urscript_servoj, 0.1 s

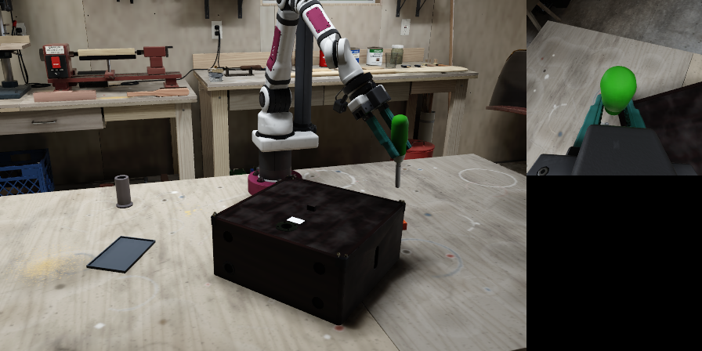R joints -6 15 107 34 37 -53, 475 136 264, 48 42 -77, 35 -90 -26, 29. Camera 1333 -389 553, -91 24 -34, 26 97 0
servoj([-0.0983, 0.2581, 1.8625, 0.5911, 0.6539, -0.9199])
rq_move(162)

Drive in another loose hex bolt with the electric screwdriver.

servoj([-0.1281, 0.2639, 1.8930, 0.7625, 0.5421, -1.2692])
rq_move(255)
